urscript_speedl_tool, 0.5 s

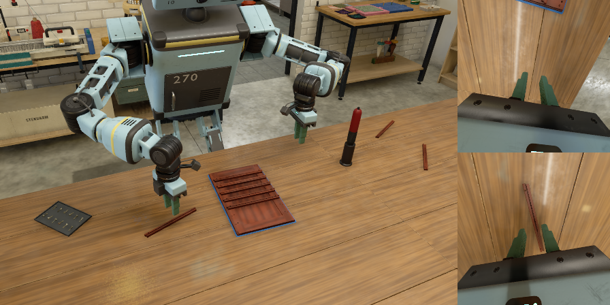R -166 784 839, 0 100 0, 64 1 -77, 32. L 264 721 1141, 0 100 0, -32 0 95, 25. Base. Camera 1604, 1 57 82, 100 -1 0

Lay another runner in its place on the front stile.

speedl(in_tool([0.001, 0.003, 0.054, 0.00, 0.00, 0.00]), a=5) # right
rq_move(180) # right
speedl(in_tool([0.000, 0.000, 0.000, 0.00, 0.00, 0.00]), a=5) # left
rq_move(196) # left
set_base([0.000, 0.000, 0.000])
